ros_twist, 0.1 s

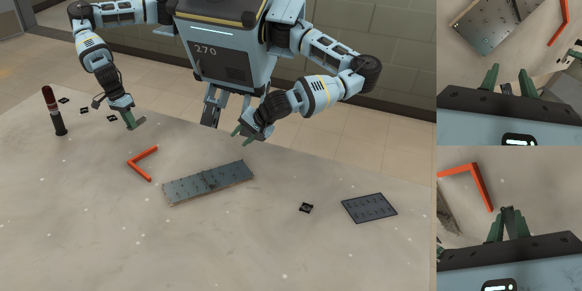R 460 -200 89, 0 34 -94, -29 -90 -32, 23. L 415 226 130, -1 -58 -82, 5 -82 58, 41. Base. Camera 1347 579 921, -70 -33 -64, -42 91 0

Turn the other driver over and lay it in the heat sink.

right_twist: {linear: {x: 0.018, y: 0.196, z: 0.055}, angular: {x: 1.16, y: 0.11, z: -0.17}}
right_gripper: {position: 0.000}
left_twist: {linear: {x: 0.026, y: -0.174, z: 0.043}, angular: {x: -1.05, y: 0.40, z: 0.36}}
left_gripper: {position: 0.041}
cmd_vel: {linear: {x: 0.000, y: 0.000}, angular: {z: 0.00}}
